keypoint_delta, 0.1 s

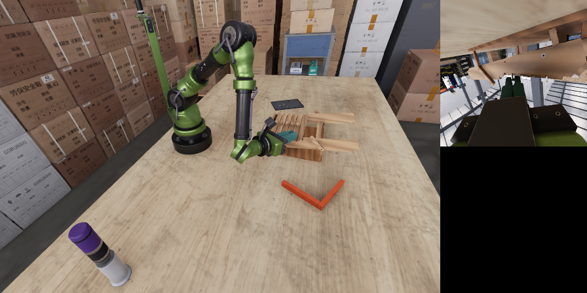R 211 418 590, 85 15 51, -52 1 85, 6. Camera 504, -6 60 80, 100 10 0

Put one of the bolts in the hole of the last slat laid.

R499502499497500506504500496
